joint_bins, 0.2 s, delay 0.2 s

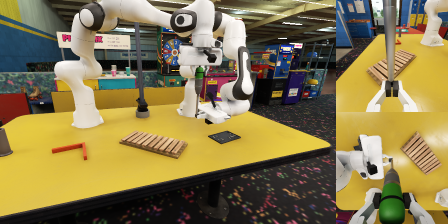R joints 35 27 24 82 -10 74 60, 460 195 341, -2 0 -100, 1 -100 0, 36. L joints -34 26 28 143 76 75 17, 458 205 135, 0 -99 -12, -100 0 0, 2. Camera 1155 -174 401, -91 29 -30, 30 95 1

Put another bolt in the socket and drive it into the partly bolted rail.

128 129 128 128 128 127 128 0 128 129 128 128 128 129 128 11
